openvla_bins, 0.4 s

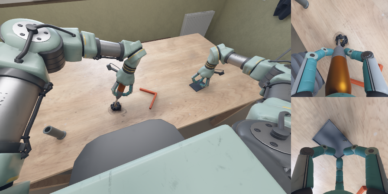R 387 -98 747, -1 58 82, -69 59 -42, 23, tips 0 -20 132, 17 10 133, -17 10 133. L -141 -26 568, -42 65 64, -24 -75 61, 29, tips 0 21 146, 19 -15 145, -20 -10 145. Base. Camera 1355, 0 -57 -82

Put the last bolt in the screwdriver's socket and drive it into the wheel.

128 128 128 128 128 128 43 128 128 128 128 128 128 128 128 128 128 128 128 128 128 128 24 128 128 128 128 128 128 128 128 128 128 128 128
